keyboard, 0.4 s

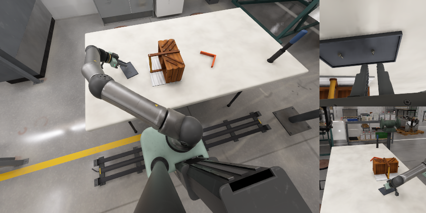R -267 615 623, 58 74 34, -50 0 87, 13. Base. Camera 660, 0 91 40, 100 0 0

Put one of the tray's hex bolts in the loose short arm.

> a1 f7
